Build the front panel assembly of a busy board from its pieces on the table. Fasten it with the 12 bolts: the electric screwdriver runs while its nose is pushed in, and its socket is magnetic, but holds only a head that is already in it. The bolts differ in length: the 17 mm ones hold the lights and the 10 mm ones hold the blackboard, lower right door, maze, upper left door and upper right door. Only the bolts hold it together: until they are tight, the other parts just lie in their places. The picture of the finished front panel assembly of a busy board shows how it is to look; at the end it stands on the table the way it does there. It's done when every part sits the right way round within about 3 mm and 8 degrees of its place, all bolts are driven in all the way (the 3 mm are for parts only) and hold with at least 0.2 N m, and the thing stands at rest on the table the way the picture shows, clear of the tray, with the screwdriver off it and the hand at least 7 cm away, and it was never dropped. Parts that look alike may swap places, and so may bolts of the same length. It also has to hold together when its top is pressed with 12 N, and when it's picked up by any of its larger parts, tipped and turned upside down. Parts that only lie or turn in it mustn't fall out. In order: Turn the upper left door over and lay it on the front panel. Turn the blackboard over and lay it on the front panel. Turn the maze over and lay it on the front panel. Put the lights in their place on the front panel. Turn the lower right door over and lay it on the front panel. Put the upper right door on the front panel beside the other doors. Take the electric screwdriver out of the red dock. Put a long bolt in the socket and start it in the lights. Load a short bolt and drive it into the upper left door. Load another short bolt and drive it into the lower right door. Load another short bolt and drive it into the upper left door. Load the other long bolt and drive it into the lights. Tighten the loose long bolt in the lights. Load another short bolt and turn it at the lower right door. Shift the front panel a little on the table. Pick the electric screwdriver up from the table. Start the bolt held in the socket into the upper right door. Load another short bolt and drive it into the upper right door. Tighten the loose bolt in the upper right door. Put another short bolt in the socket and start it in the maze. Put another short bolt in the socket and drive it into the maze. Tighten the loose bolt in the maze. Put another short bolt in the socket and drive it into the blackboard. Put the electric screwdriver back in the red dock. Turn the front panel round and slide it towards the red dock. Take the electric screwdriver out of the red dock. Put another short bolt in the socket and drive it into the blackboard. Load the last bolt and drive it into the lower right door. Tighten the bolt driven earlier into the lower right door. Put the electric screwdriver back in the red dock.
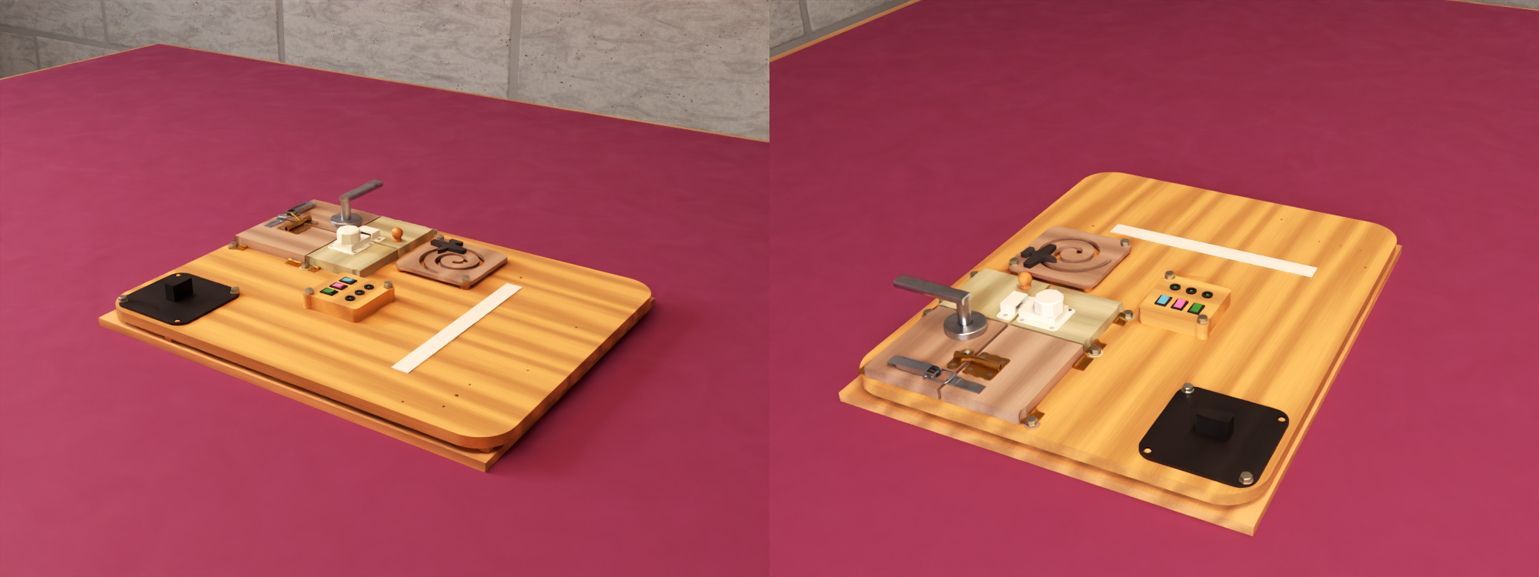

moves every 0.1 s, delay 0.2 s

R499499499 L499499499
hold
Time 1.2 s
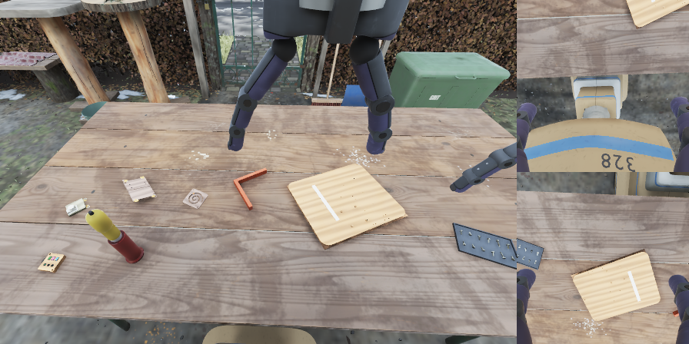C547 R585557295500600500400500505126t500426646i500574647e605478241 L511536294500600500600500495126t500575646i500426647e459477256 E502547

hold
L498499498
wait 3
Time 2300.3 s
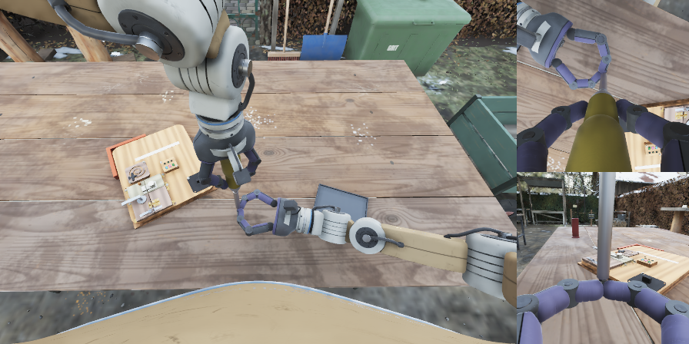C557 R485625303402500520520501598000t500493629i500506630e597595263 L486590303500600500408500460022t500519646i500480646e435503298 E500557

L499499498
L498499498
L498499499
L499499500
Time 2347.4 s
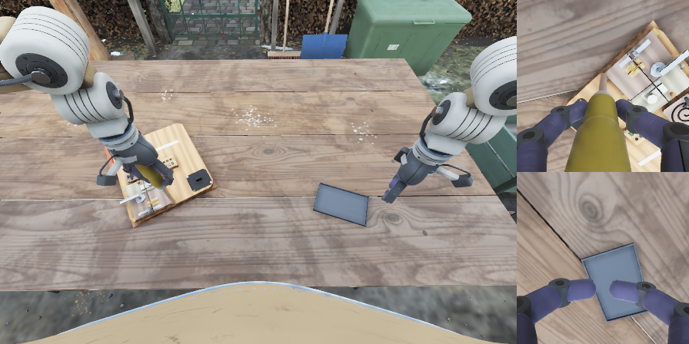C557 R577618311500600500435500424011t500486630i500513631e618527285 L437611316501600500402501519022t500518645i500480646e390530296 E500557

L499482498e501478498
L494476499e498475494
L487476498e493476490
L477480498e487478485
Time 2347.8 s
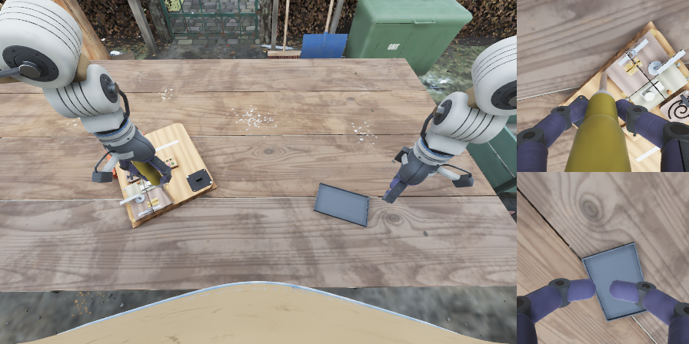C557 R578618311500600500435500424011t500486630i500513631e618527284 L437608316501600500402501519022t500518645i500480646e390525295 E500557

L467485500e482479480
L458493500e480483477
L454496500500500501500e479489476
L457498500
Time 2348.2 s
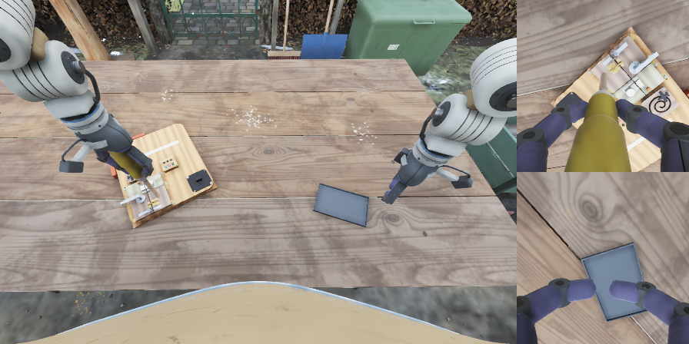C557 R578618311500600500435500424011t500486630i500513631e618527284 L428600316501600500402501519022t500518645i500480646e384515288 E500557

L461499499
L470503499
L481508499
L491513499e499505501
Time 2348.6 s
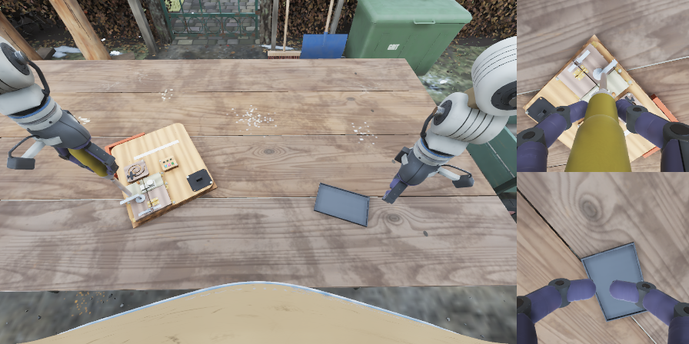C557 R578618311500600500435500424011t500486630i500513631e618526284 L410599317501600500402501519022t500518645i500480646e375513278 E500557

L498516499
L500514498
L500510498
hold
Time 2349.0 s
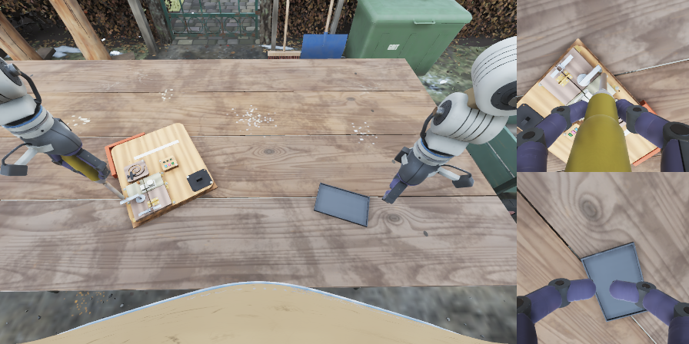C557 R578618311500600500435500424011t500486630i500513631e618526284 L404605317501600500402501519022t500518645i500480646e373516277 E500557

L501500499
L501498499
hold
hold
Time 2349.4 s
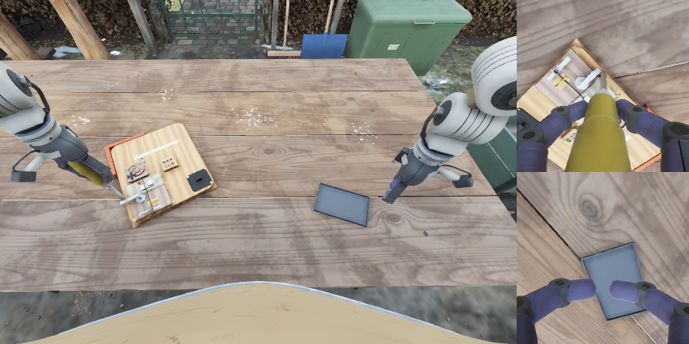C557 R578618311500600500435500424011t500486630i500513631e618526284 L404608317500600500402500519022t500518645i500480646e373518278 E500557

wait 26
L501497498
L503497497
L504498496
L503498496
L502499497
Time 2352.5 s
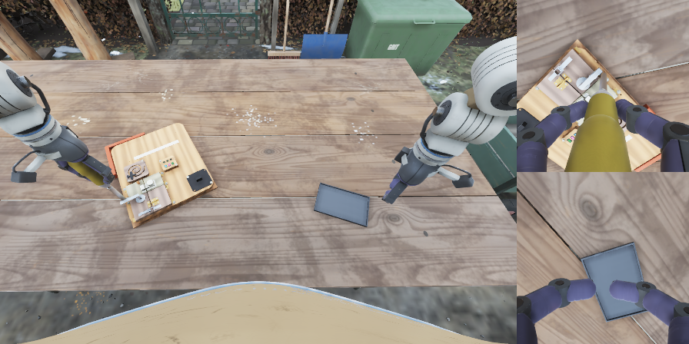C557 R578618311500600500435500424011t500486630i500513631e618526284 L405608316500600500402500519022t500518645i500480646e373518278 E500557

hold
L501500499
hold
L500499499
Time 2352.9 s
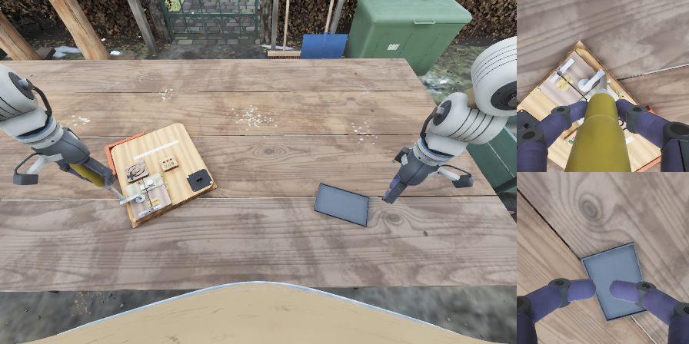C557 R578618311500600500435500424011t500486630i500513631e618526284 L406609315500600500402500519022t500518645i500480646e373518278 E500557

L500499499
L500500499
hold
L500498499
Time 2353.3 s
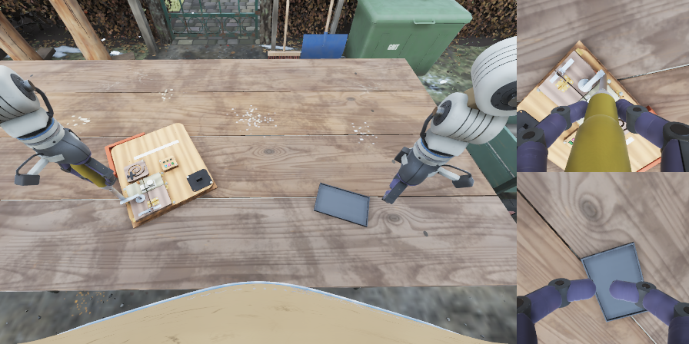C557 R578618311500600500435500424011t500486630i500513631e618526284 L406609315500600500402500519022t500518645i500480646e373518278 E500557

hold
hold
hold
hold
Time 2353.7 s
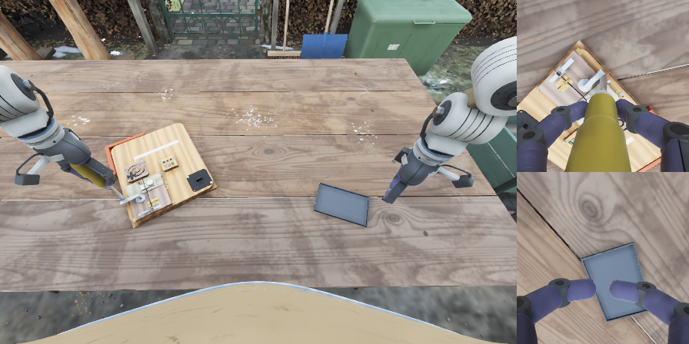C557 R578618311500600500435500424011t500486630i500513631e618526284 L406609316500600500402500519022t500518645i500480646e373518278 E500557

hold
hold
hold
hold
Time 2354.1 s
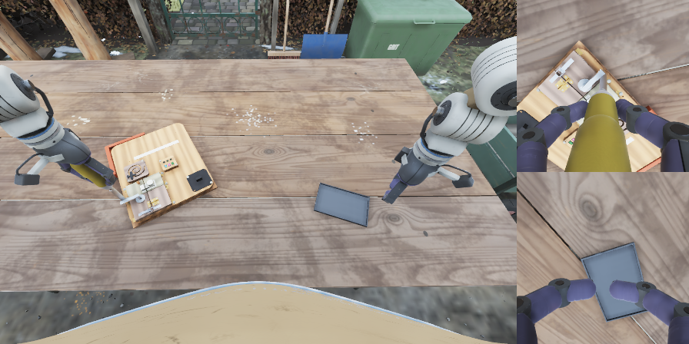C557 R578618311500600500435500424011t500486630i500513631e618526284 L406609316500600500402500519022t500518645i500480646e373518278 E500557

hold
L500499498
L500499497
L501499497
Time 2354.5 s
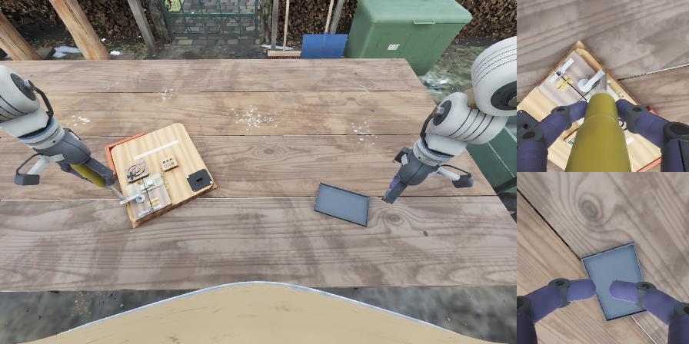C557 R578618311500600500435500424011t500486630i500513631e618526284 L405609315500600500402500519022t500518645i500480646e373518278 E500557

L502499497
L502499498
L502499499
L502499500
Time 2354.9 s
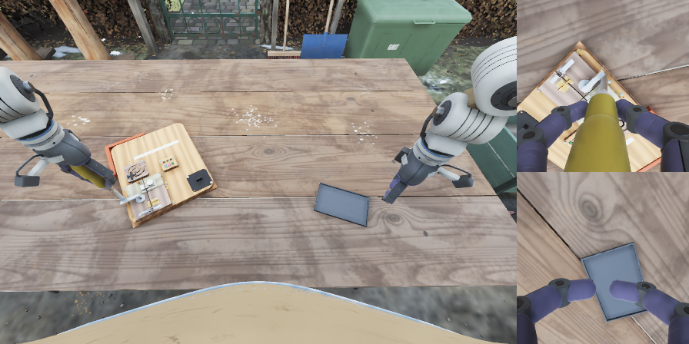C557 R578618311500600500435500424011t500486630i500513631e618526284 L406609315500600501402500519022t500519645i500480646e372518278 E500557

L501498500
L500499500
L499499500
L499498499
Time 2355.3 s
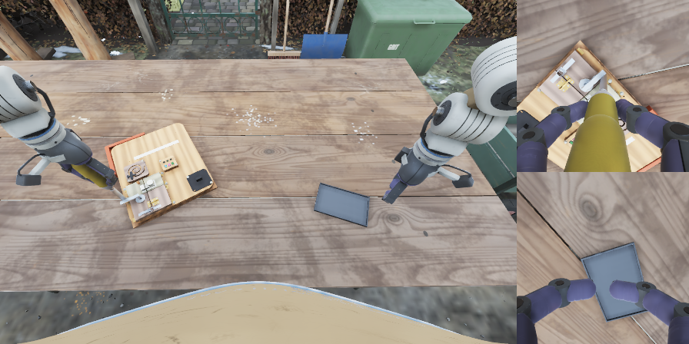C557 R578618311500600500435500424011t500486630i500513631e618526284 L406609315500600501402500519022t500519645i500480646e373518278 E500557

L499498498
L500499498
L501499498500502500500
L501499498500509500500
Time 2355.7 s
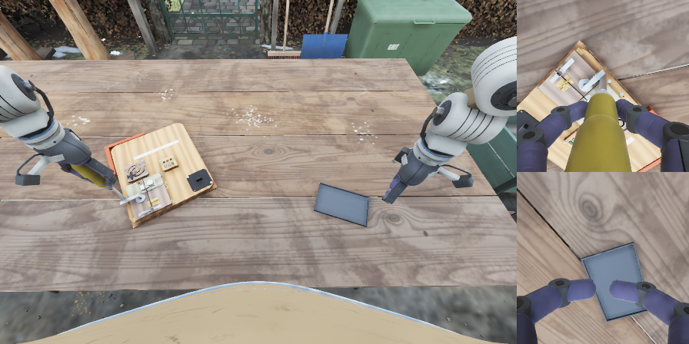C557 R578618311500600500435500424011t500486630i500513631e618526284 L406609315500600500402500519022t500518645i500480646e373518278 E500557

L500499498500516500500
L500498499500518500500
L500499499500519500500
L500499499500519500500
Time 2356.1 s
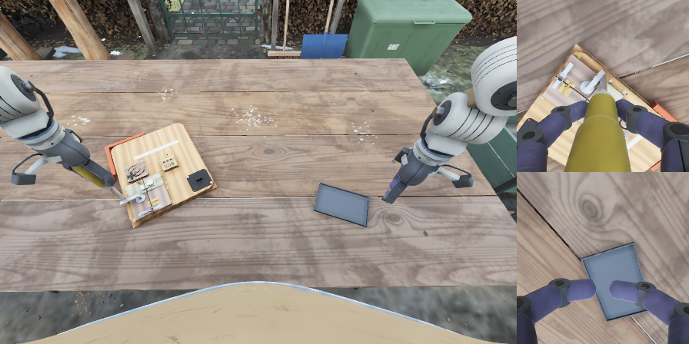C557 R578618311500600500435500424011t500486630i500513631e618526284 L406609315501600500406501534022t500518645i500480646e372518278 E500557

L500498498500519500500
L501499499500519500500
L501499499500519500500
L500499499500519500500
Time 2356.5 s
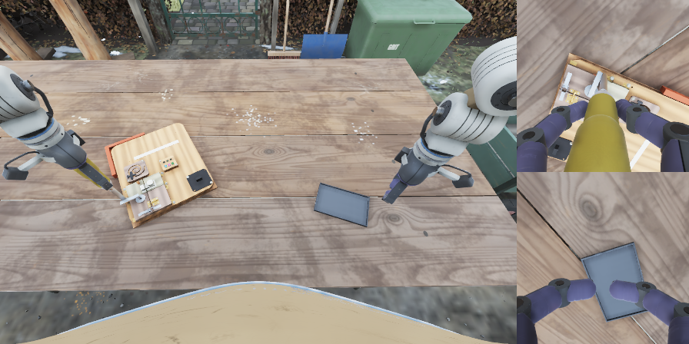C557 R578618311500600500435500424011t500486630i500513631e618526284 L406609315501600500417501556022t500519645i500480646e373518278 E500557

L500499498500519500500
L500498498500519500500
L500499499500519500500
L501499499500518500500
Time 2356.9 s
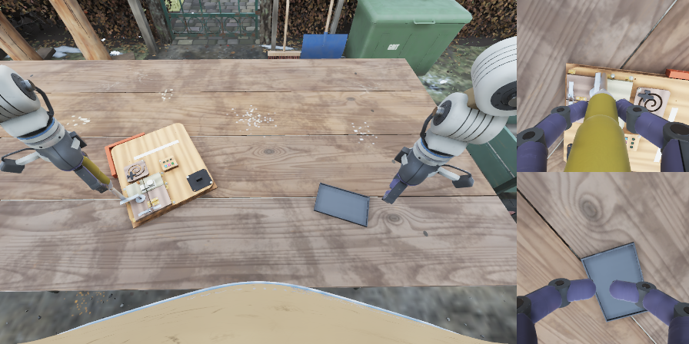C557 R578618311500600500435500424011t500486630i500513631e618526284 L406609315501600500440500580022t500519645i500480646e373518278 E500557

L501499499500518500500
L500499499500519500500
L500498499500517500500
L501498498500510499500
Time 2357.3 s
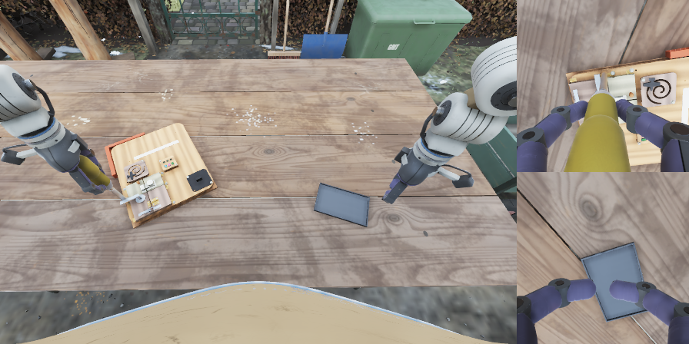C557 R578618311500600500435500424011t500486630i500513631e618526284 L406609316501600500464500593022t500519645i500480646e373518278 E500557

hold
hold
hold
Le492543503
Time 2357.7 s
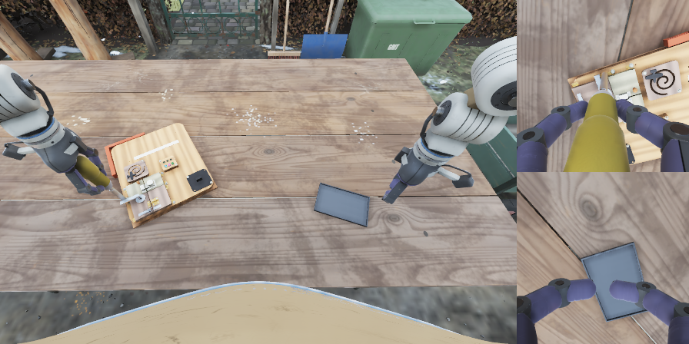C557 R578618311500600500435500424011t500486630i500513631e618526284 L406609315501600500477500597022t500519645i500480646e373518278 E500557

hold
hold
L497500498e500502501
Re499500501 L500495499
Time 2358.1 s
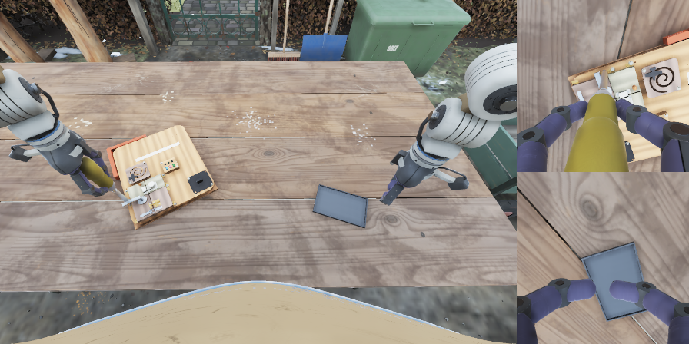C557 R578620311501600500435500424011t500486630i500513631e618528285 L406612316501600500477501597022t500518645i500480646e371529279 E500557

L501494499e503492502
L501495498
L501493499
hold
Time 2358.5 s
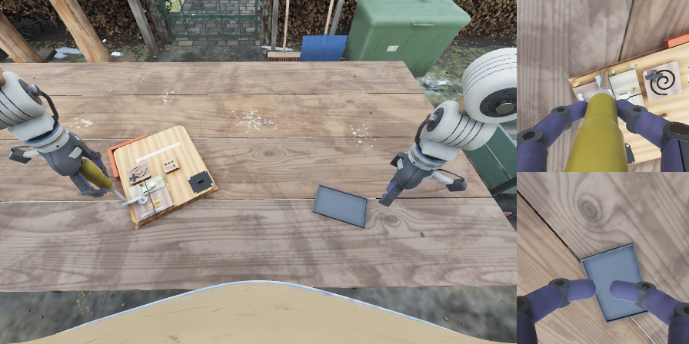C557 R578622311501600499435500424011t500486630i500513631e618529285 L406612315501600499476501597022t500518645i500480646e371530278 E500557

Le503496502
hold
hold
hold
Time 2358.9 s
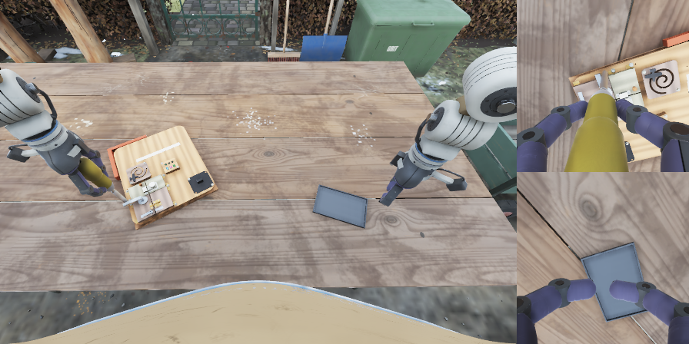C557 R578621311500600500435500424011t500486630i500513631e618529285 L406611316502600500476501597022t500518645i500480646e371528278 E500557

hold
hold
hold
hold
hold
hold
hold
hold
hold
hold
hold
hold
Li500544472
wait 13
L501499499
L502501499
L502501499e504496504
L501500499
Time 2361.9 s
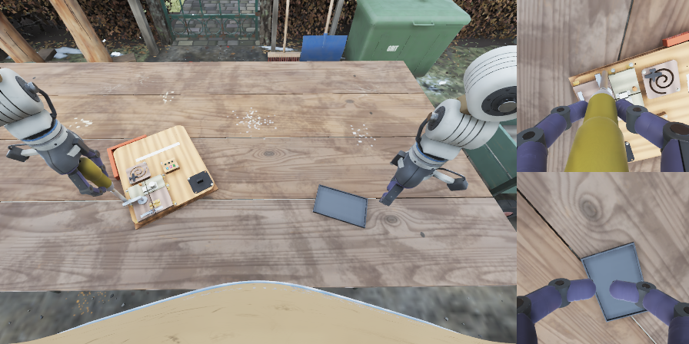C557 R578621311500600500435500424011t500486630i500513631e618528285 L406611316501600500476501597022t500518645i500480646e371528278 E500557

L501499499e504495503
L501500499
Le504495503
L500499499
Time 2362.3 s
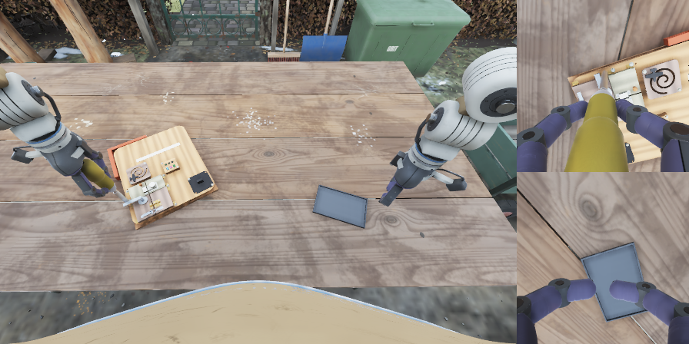C557 R578621311500600500435500424011t500486630i500513631e618529285 L407613316501600500476501597022t500518645i500480646e371527279 E500557

Le503496502
L500498499
hold
hold
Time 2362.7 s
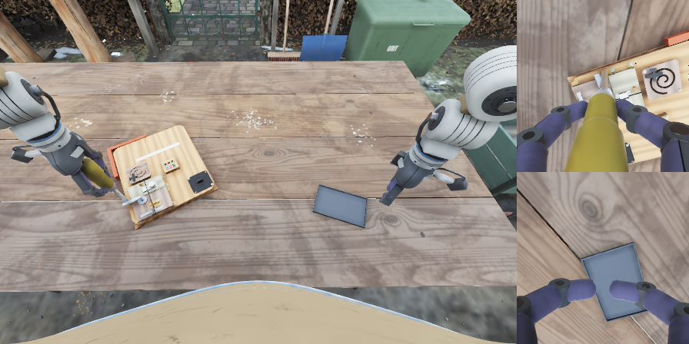C557 R578621311500600500435500424011t500486630i500513631e618528285 L406612316501600500476501597022t500518645i500480646e372524279 E500557

hold
hold
hold
hold
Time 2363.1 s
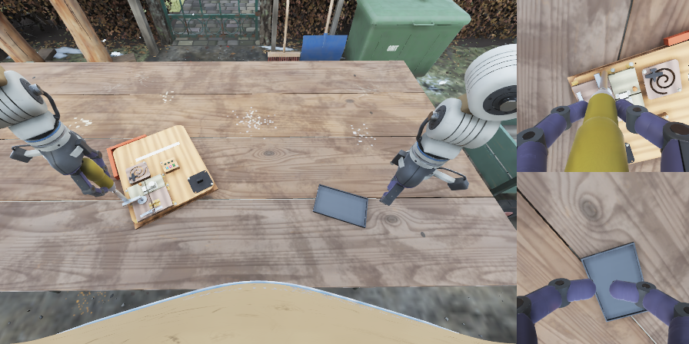C557 R578620311500600500435500424011t500486630i500513631e618528284 L407612316502600500476501597022t500518645i500480646e372524279 E500557

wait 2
L499498499
hold
L499499497
L501499497
L502499497
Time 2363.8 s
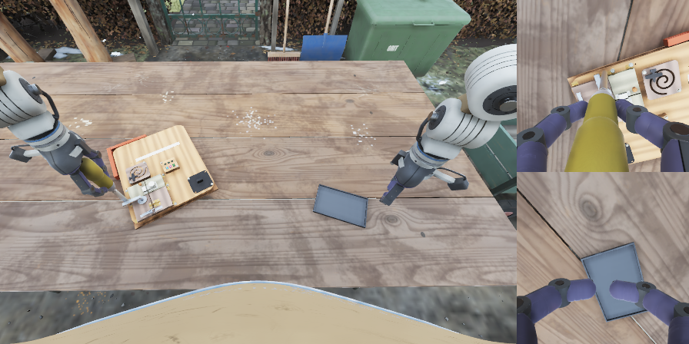C557 R578620311500600500435500424011t500486630i500513631e618528284 L406612316502600500476501597022t500518645i500480646e372524279 E500557

L502499498
L502499499
L502499500
L502499500
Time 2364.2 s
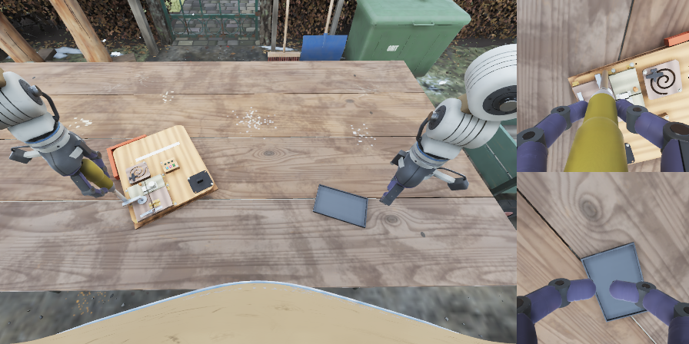C557 R578620311500600500435500424011t500486630i500513631e618528284 L406612315501600500476500597022t500519645i500480646e372524279 E500557

L501498500
L499498500
hold
L499499499
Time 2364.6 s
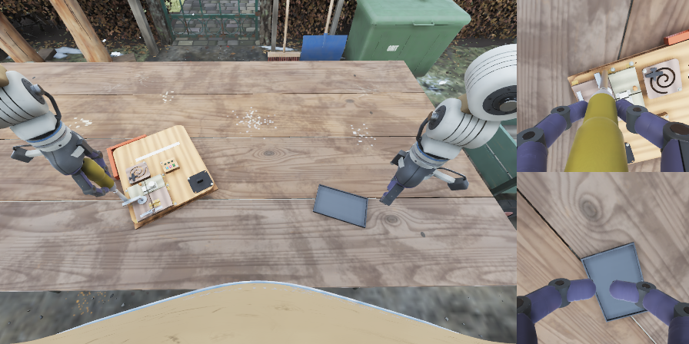C557 R578620311500600500435500424011t500486630i500513631e618528284 L407612316501600500476501597022t500518645i500480646e372524279 E500557

L499499498
L500499498
L501499498500495500500
L501498499500487500500
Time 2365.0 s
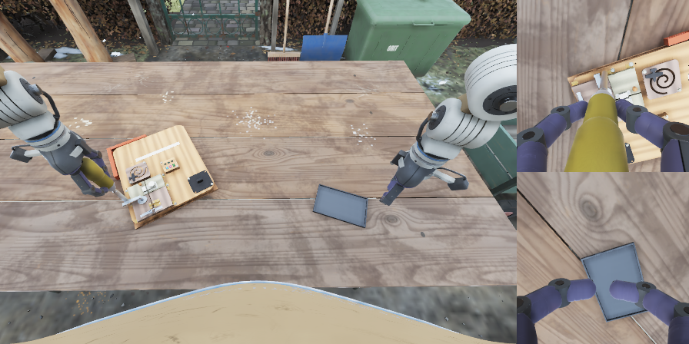C557 R578620311500600500435500424011t500486630i500513631e618528285 L406612316502600500476501597022t500518645i500480646e372524279 E500557

L500499499500482500500
L500499499500481500500
L500499499500481500500
L501499499500481500500
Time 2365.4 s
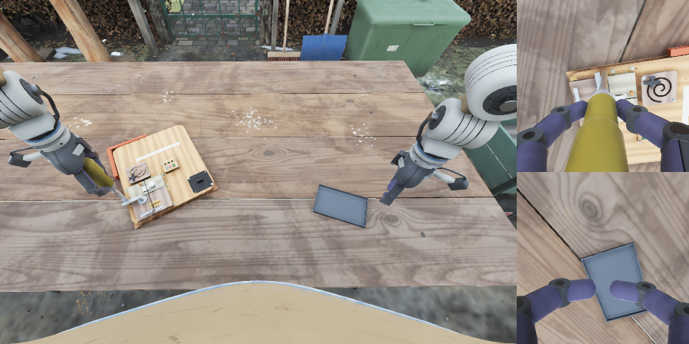C557 R578620311500600500435500424011t500486630i500513631e618528284 L406612316502600500461501592022t500518645i500480646e372524279 E500557

L501498499500481500500
L500499499500481500500
L500499499500481500500
L500499499500481500500
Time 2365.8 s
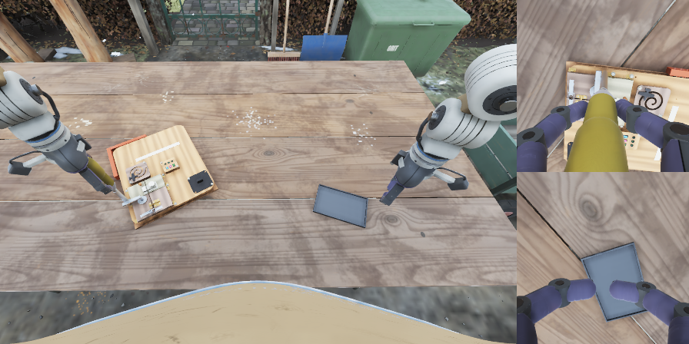C557 R578620311500600500435500424011t500486630i500513631e618528284 L406612316501600500434501575022t500518645i500480646e371525279 E500557

L500498500500481500500
L500499500500481500500
L500499499500481500500
L500498499500482500500
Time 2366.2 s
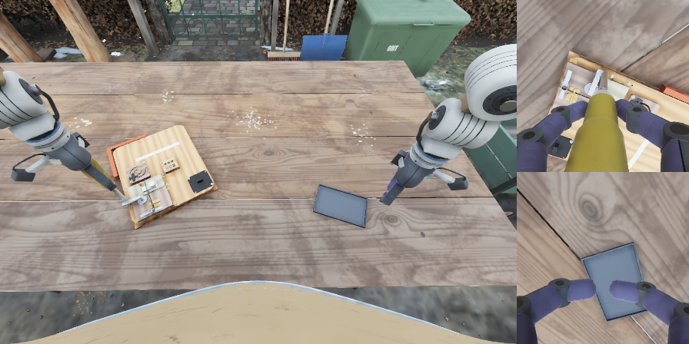C557 R578620311500600500435500424011t500486630i500513631e618528284 L406612316501600501415501553022t500518645i500480646e371526279 E500557

L500499499500482500500
L500499499500481500500
L500498499500486500500
hold
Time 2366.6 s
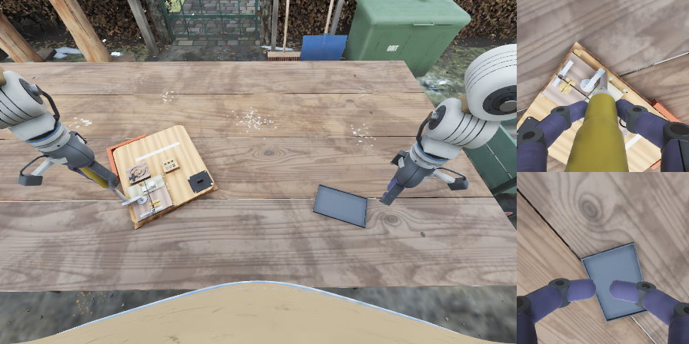C557 R578620311500600500435500424011t500486630i500513631e618528284 L406612316501600501404501527022t500518645i500480646e371527279 E500557

hold
hold
hold
Le500515502
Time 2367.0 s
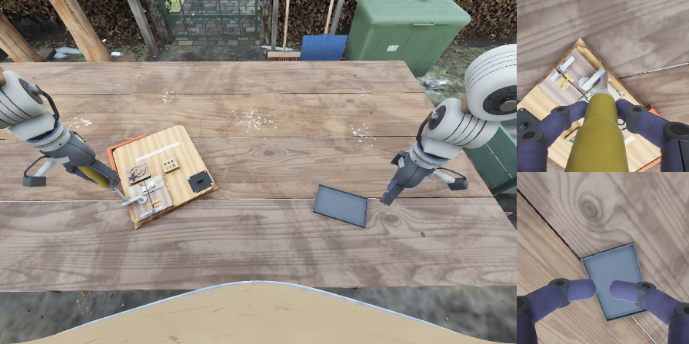C557 R578620311500600500435500424011t500486630i500513631e618528284 L406612316501600500402501519022t500518645i500480646e371527279 E500557

hold
hold
L500496499e502495502
L501494499
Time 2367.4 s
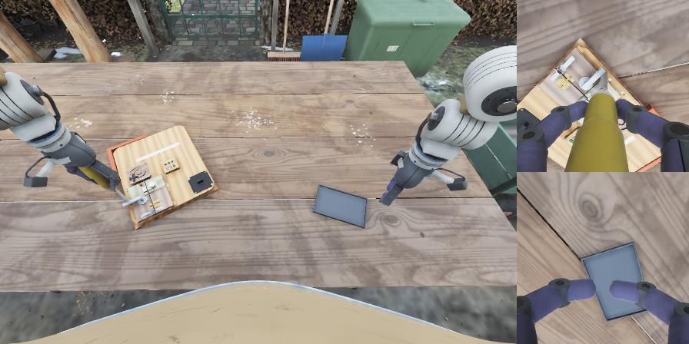C557 R578621311500600500435500424011t500486630i500513631e618529285 L406612316501600500402501519022t500518645i500480646e371531279 E500557

L501494499
L500495498e502494501
hold
L501496499
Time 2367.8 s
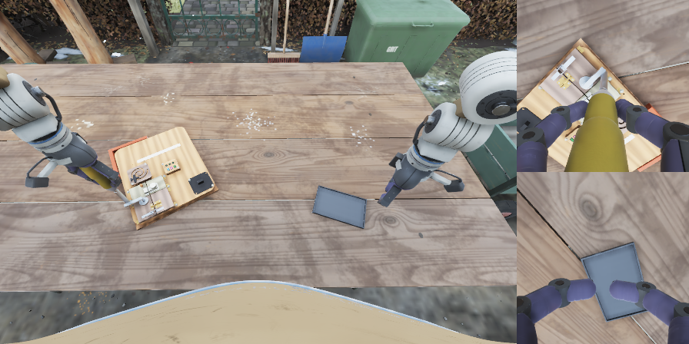C557 R578623311500600500435500424011t500486630i500513631e618529285 L406613317501600500402501519022t500518645i500480646e371531279 E500557

hold
hold
hold
hold
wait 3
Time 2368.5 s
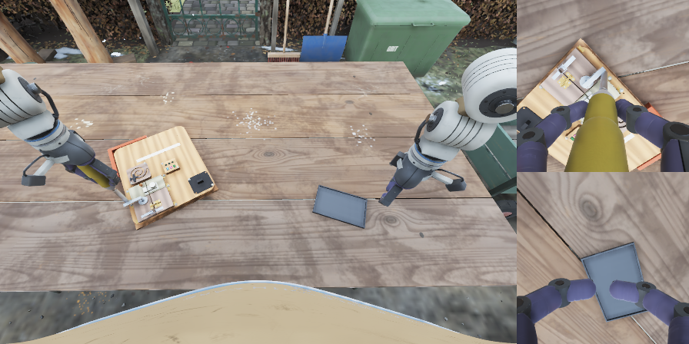C557 R578622311500600500435500424011t500486630i500513631e618529285 L406611316501600500402501519022t500519645i500480646e371529279 E500557

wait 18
Lt500470484
hold
hold
hold
L500499499
L501500499e503496503
L501501499
L501500499
L501500499e503496502
L501499499
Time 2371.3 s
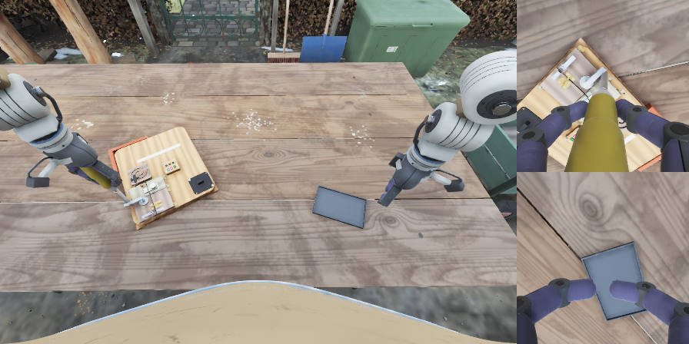C557 R578623311500600500435500424011t500486630i500513631e618529285 L406613317501600500402501519022t500519645i500480646e371529279 E500557

L501499499e503495502
hold
L500500499e503495503
hold
